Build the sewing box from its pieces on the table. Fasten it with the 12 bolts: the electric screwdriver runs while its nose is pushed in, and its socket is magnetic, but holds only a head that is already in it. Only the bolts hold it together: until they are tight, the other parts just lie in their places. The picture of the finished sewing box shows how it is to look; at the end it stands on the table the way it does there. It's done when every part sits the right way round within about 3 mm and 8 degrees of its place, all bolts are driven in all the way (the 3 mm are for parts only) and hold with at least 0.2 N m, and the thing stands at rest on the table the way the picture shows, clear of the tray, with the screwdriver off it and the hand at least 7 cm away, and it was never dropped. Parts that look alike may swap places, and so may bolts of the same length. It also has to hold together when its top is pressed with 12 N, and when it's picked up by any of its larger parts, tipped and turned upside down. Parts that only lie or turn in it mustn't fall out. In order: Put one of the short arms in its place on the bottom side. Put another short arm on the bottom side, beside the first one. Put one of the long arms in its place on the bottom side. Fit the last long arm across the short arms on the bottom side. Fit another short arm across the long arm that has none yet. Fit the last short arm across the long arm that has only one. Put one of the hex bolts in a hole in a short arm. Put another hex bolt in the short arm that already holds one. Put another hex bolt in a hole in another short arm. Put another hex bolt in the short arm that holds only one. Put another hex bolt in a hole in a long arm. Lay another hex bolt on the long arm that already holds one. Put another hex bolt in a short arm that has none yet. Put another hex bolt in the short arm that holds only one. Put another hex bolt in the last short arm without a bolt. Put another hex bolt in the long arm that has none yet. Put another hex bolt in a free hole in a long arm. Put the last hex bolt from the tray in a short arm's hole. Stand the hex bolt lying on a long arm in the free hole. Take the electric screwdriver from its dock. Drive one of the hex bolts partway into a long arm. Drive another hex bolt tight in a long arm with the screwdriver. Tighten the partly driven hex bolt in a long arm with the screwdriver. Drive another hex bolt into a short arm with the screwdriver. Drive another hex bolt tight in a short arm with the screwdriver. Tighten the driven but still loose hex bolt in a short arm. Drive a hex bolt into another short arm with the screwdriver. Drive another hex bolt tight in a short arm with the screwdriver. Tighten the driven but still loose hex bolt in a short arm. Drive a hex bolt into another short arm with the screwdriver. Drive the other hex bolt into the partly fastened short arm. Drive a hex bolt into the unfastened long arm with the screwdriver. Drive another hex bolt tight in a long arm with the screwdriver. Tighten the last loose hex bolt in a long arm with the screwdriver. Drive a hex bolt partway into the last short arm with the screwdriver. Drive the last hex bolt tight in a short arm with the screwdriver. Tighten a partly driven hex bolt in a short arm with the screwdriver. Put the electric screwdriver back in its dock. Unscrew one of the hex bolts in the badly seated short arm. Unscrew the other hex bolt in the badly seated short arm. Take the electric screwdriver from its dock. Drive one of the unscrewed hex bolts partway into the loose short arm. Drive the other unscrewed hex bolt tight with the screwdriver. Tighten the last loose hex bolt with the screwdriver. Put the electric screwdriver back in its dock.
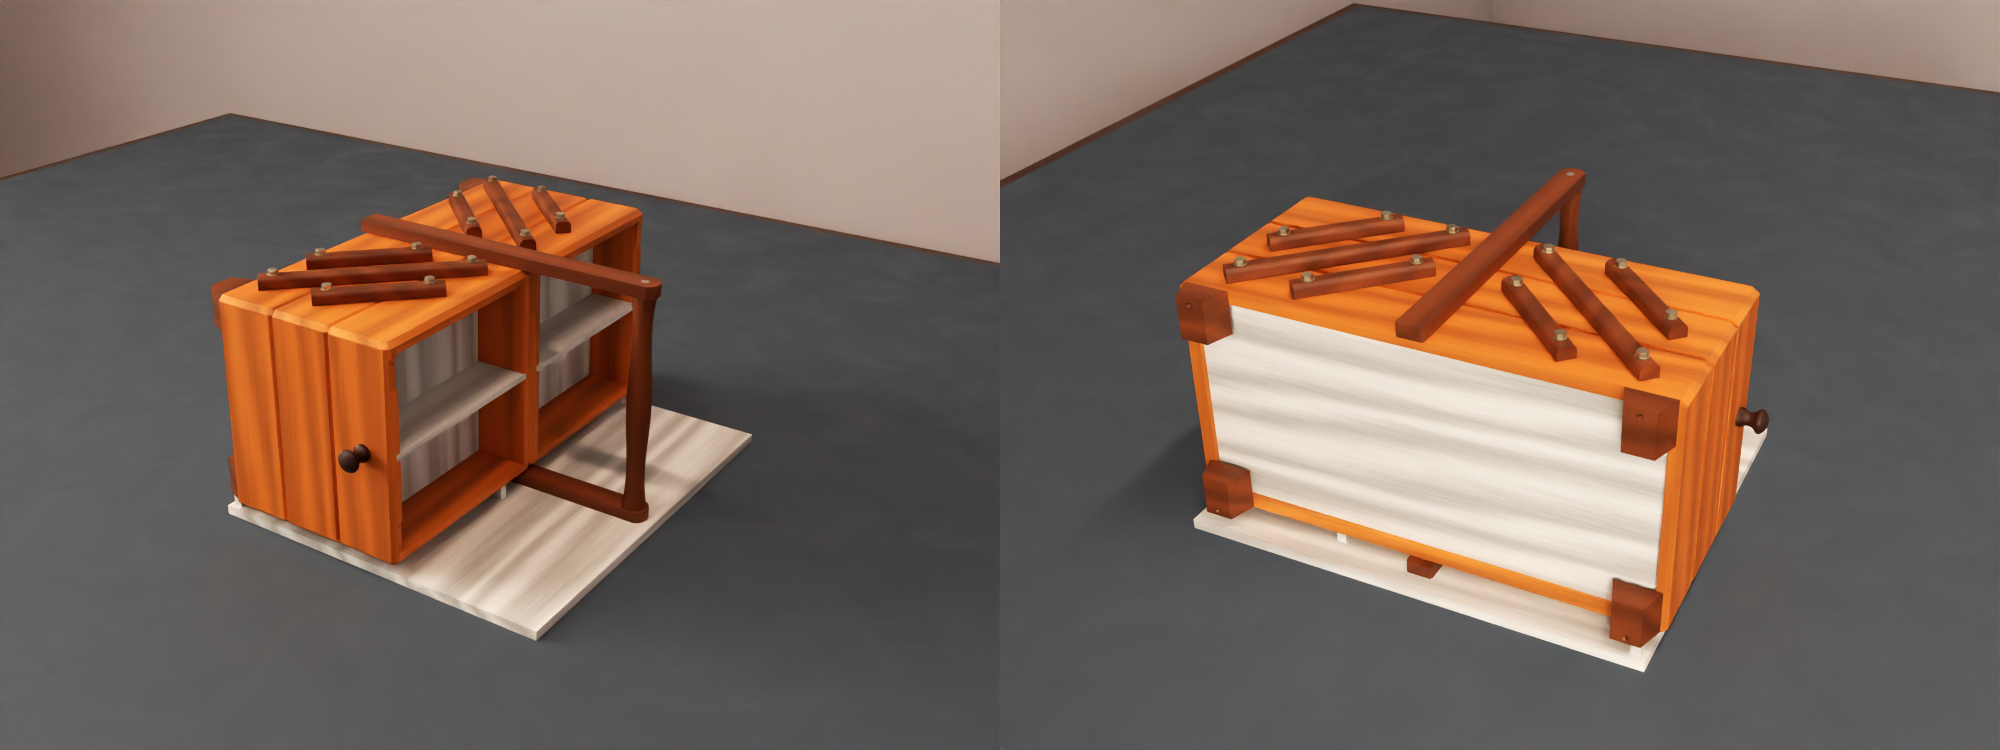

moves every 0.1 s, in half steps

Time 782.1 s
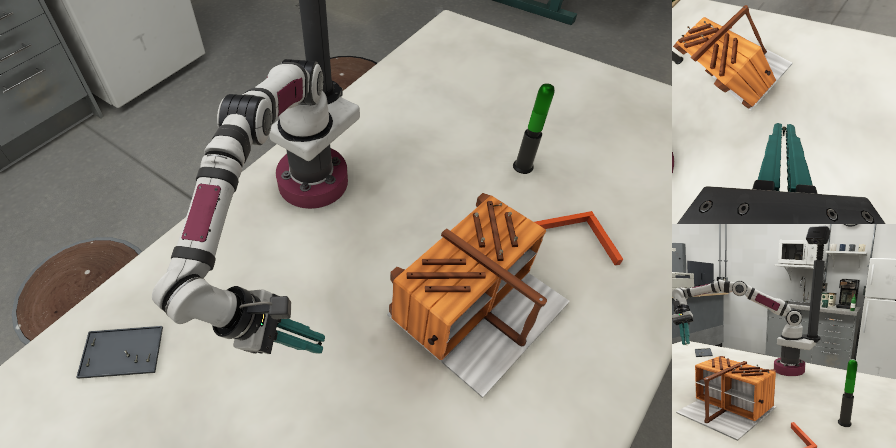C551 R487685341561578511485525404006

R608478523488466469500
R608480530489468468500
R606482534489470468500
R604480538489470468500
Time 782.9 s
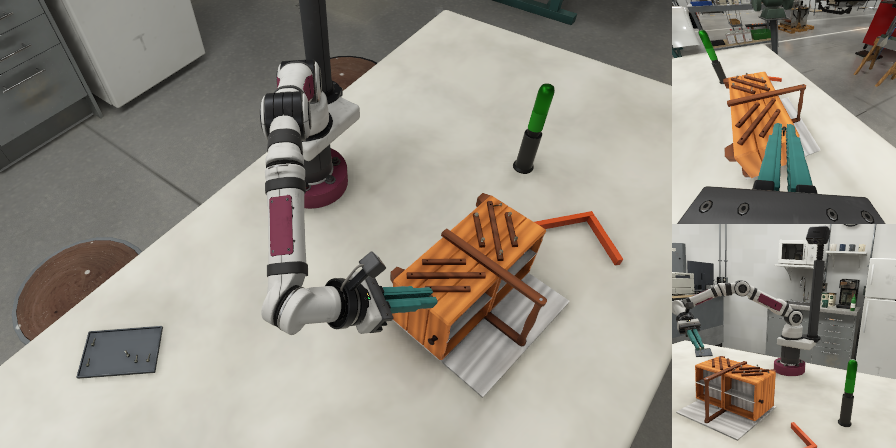C551 R531678357580549534535506407006

R576514547502482472500
R557522538502486479500
R536526526502492486500
R518524514501496492500
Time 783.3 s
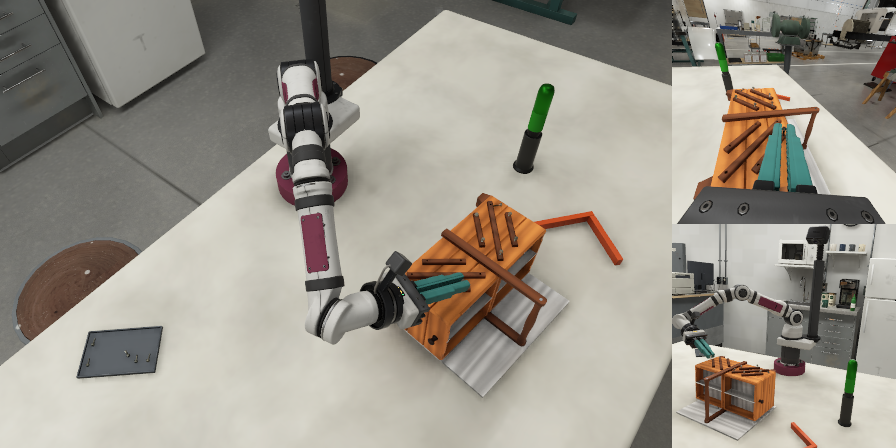C551 R543682365583535543545501411006

R507516507
hold
hold
R500500500
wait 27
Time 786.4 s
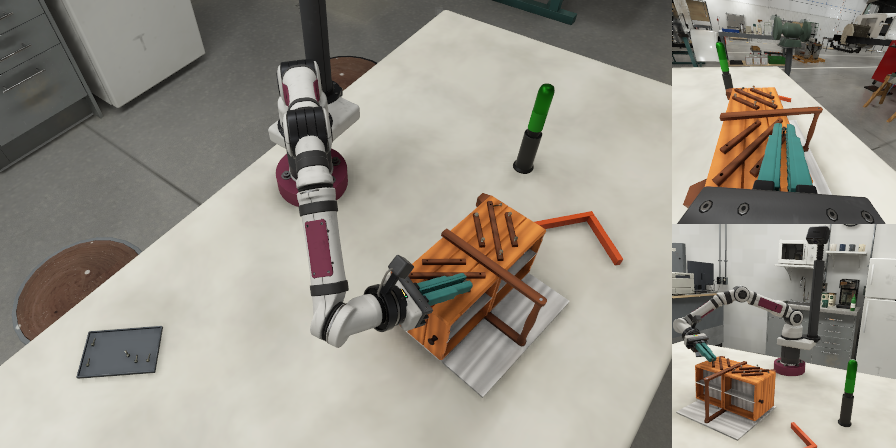C551 R544684366583534543546500411006

R501502502503500500500
R504504502506500501500
R504506502506500501500
R501506502
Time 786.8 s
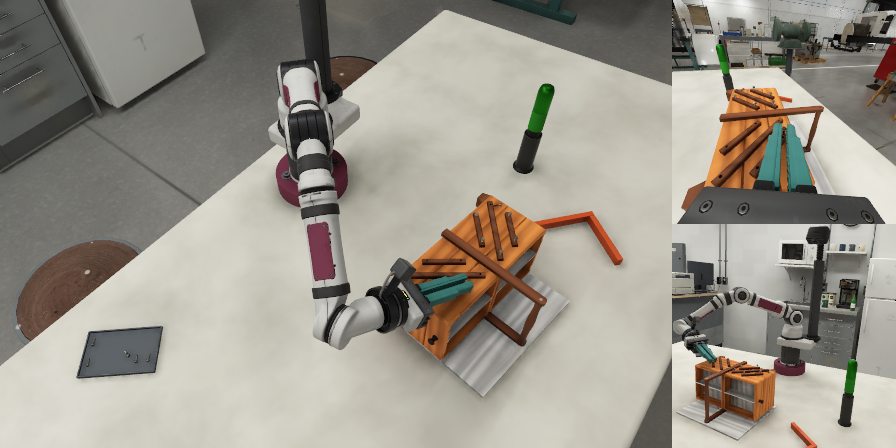C551 R545685366583533544546503411006

hold
hold
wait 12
R500504500
R500508500
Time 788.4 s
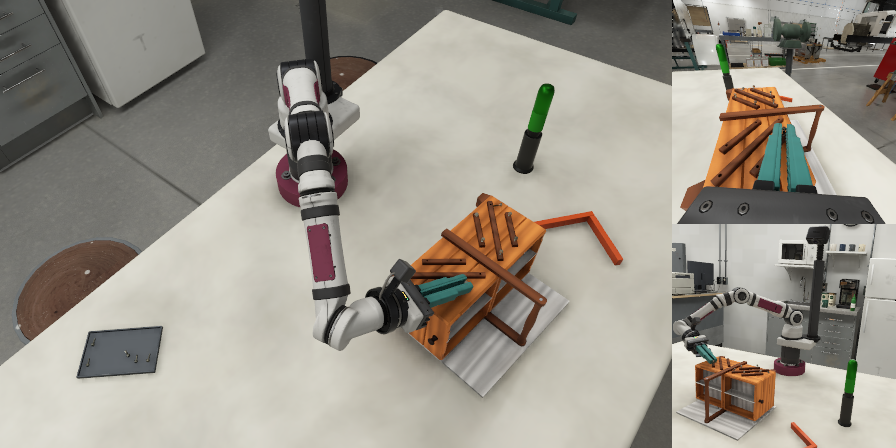C551 R545686366583533544546503411006

R500508500
R497506500
hold
hold
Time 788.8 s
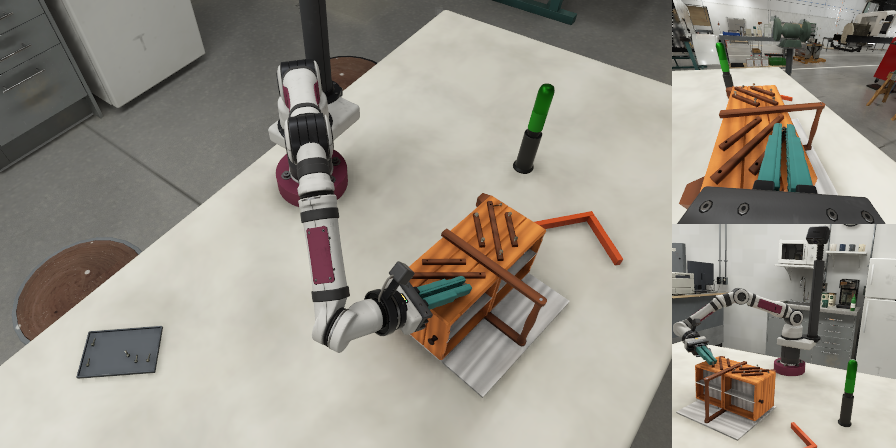C551 R544687366583533544546503411006

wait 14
R502500499
R503500498
hold
hold
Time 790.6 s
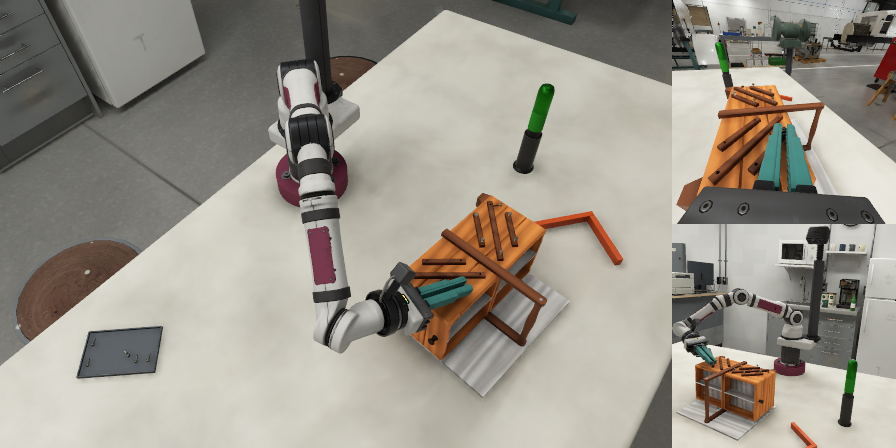C551 R545687366583533544546503411006

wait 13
R500502500
hold
hold
hold
hold
hold
hold
hold
hold
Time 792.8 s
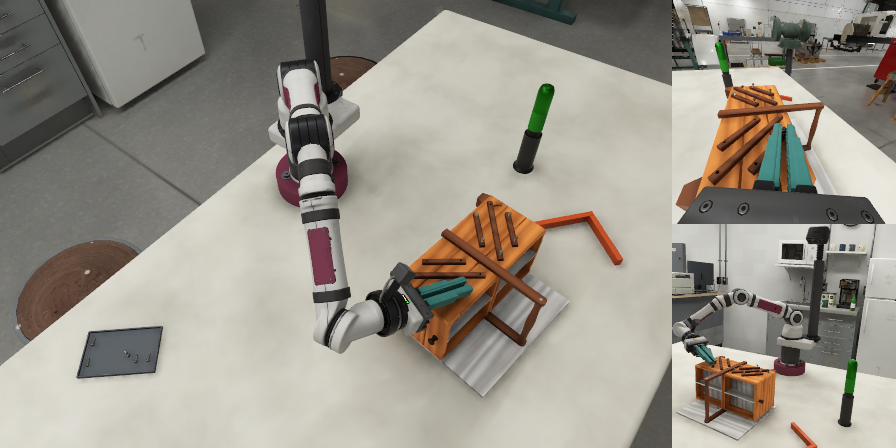C551 R545687366583533544546503411006

hold
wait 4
R500500500500500500504
hold
hold
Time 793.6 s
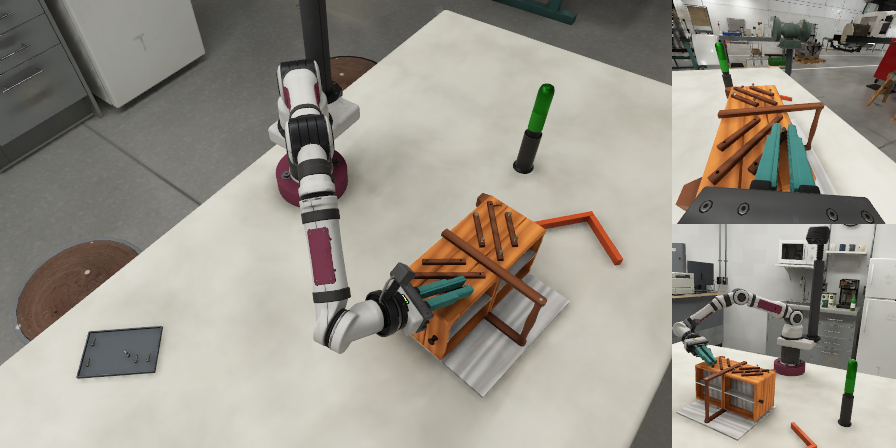C551 R545687366583533544546503411010

hold
hold
hold
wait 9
R500496500
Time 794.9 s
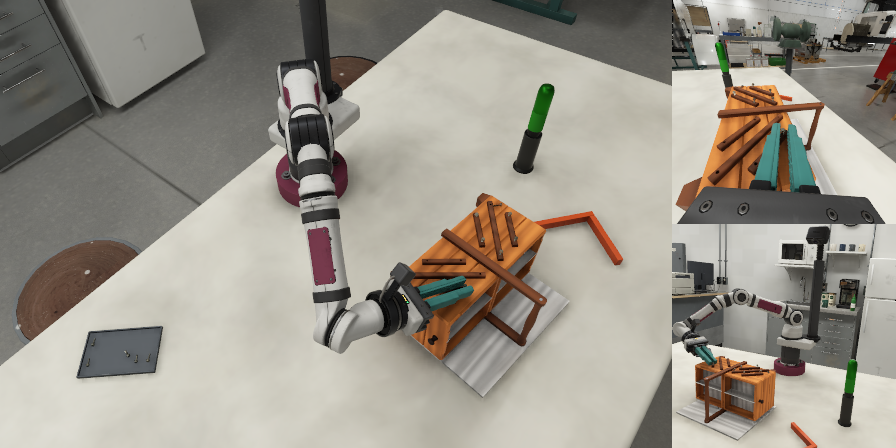C551 R545687366583533544546503411010

R500492500
R500488500
R496482498498500501500
R486474491496504505500
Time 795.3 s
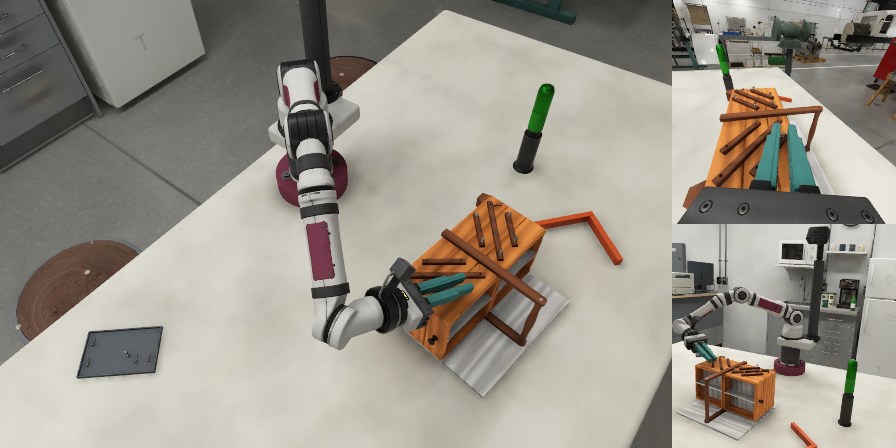C551 R544684366583534544546503411010

R473470480497506510500
R455470466497512517500
R437476454496516522500
R421486449497522530500
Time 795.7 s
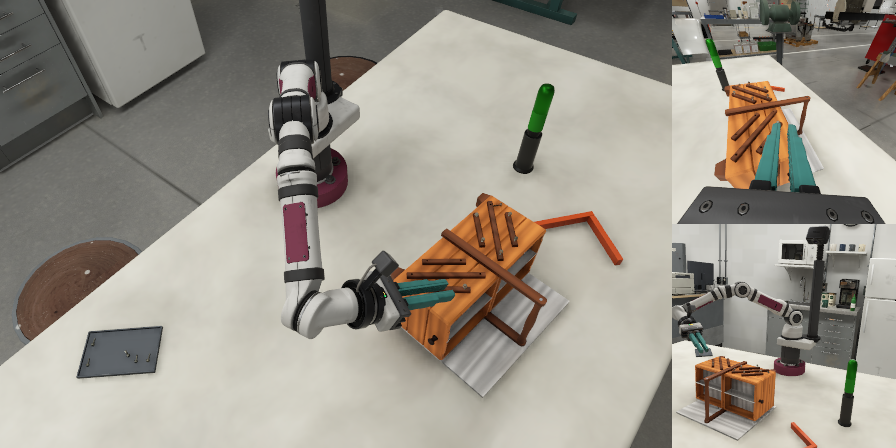C551 R533678358582546534536506407010

R411496446499526533500
R408506448501528532500
R407512454502528530500
R402518460505530531500
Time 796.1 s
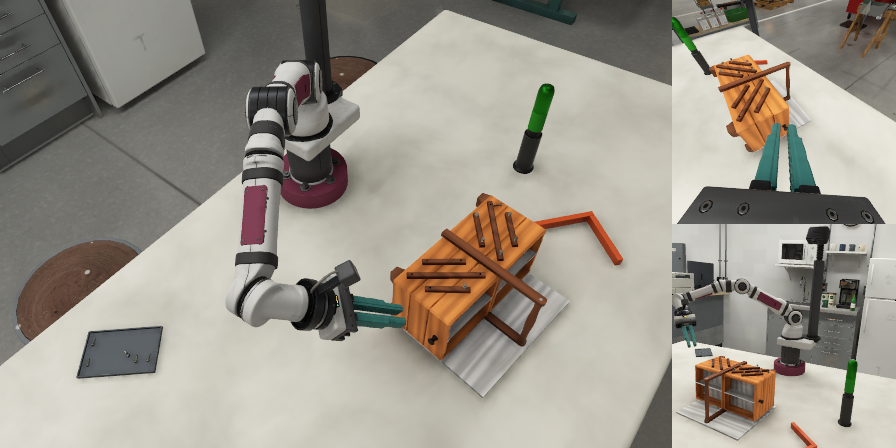C551 R513679347574564519514513402010

R398520465507532530500
R397520466507532530500
R397520471508532529500
R398520475510534527500
